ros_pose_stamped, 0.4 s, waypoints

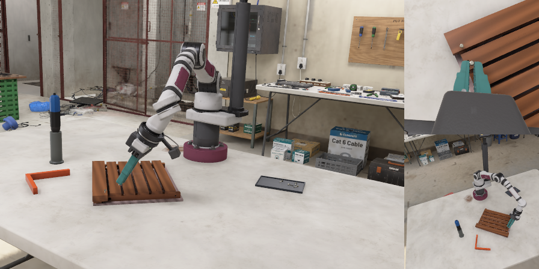R 532 78 69, 15 -49 -86, -94 -33 2, 6. Camera 1323 849 468, -81 -53 -24, -56 83 5
pose: {position: {x: 0.5316, y: 0.0780, z: 0.0695}, orientation: {x: 0.788, y: -0.557, z: 0.208, w: 0.161}}
gripper: {position: 0.0060}

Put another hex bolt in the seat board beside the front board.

pose: {position: {x: 0.5386, y: 0.0721, z: 0.0557}, orientation: {x: 0.778, y: -0.565, z: 0.221, w: 0.161}}
gripper: {position: 0.0000}
